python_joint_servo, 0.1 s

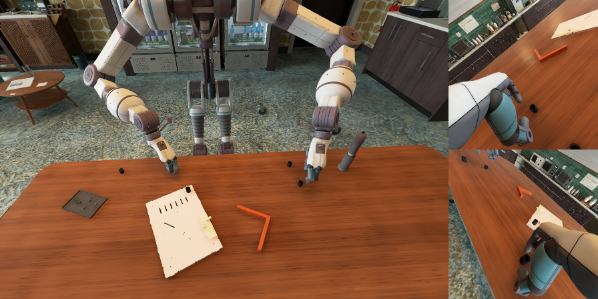R joints 10 51 -37 120 26 -50 20, 454 -191 763, 1 0 -100, 85 52 0, 23, tips 24 28 134, 25 89 135, 8 54 94. L joints 28 69 -46 105 46 -37 27, 577 413 813, 0 0 -100, -97 26 0, 23, tips 24 -28 133, 25 -88 135, 9 -54 93. Torso joints 554. Base. Camera 1112 38 1487, -73 3 -68, 5 100 -2
right.servo_j([0.182, 0.890, -0.648, 2.103, 0.462, -0.872, 0.343])
right.gripper.move(0.023)
right.move_thumb(0.024, 0.028, 0.134)
right.move_index(0.025, 0.089, 0.135)
right.move_middle(0.008, 0.054, 0.094)
left.servo_j([0.494, 1.210, -0.800, 1.839, 0.804, -0.639, 0.463])
left.gripper.move(0.023)
left.move_thumb(0.024, -0.028, 0.133)
left.move_index(0.025, -0.088, 0.135)
left.move_middle(0.009, -0.054, 0.093)
torso.move(0.554)
base.move(0.000, 0.000, 0.000)

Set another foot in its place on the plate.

right.gripper.move(0.016)
right.move_thumb(0.025, 0.033, 0.134)
right.move_index(0.025, 0.084, 0.135)
